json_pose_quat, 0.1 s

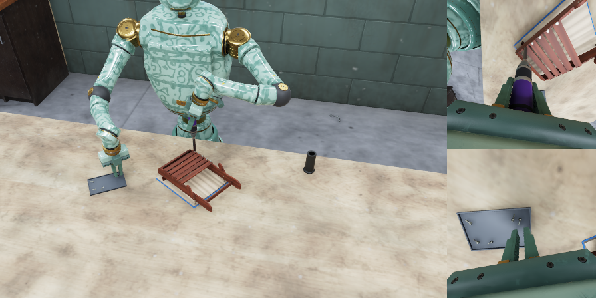R 546 -167 39, -1 0 -100, -68 73 0, 11. L 381 105 212, 3 -34 -94, 100 8 0, 32. Base. Camera 1659 533 1214, -74 -17 -65, -22 98 0
{"right": {"position": [0.546, -0.167, 0.039], "rotation": [0.003, 0.364, -0.931, 0.000], "gripper": 0.011}, "left": {"position": [0.381, 0.105, 0.212], "rotation": [0.128, 0.668, 0.724, -0.116], "gripper": 0.032}, "base": [0.000, 0.000, 0.000]}

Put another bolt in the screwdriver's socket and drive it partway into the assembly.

{"right": {"rotation": [0.002, 0.363, -0.932, -0.001]}, "left": {"position": [0.380, 0.105, 0.210], "rotation": [0.127, 0.668, 0.724, -0.115], "gripper": 0.000}}
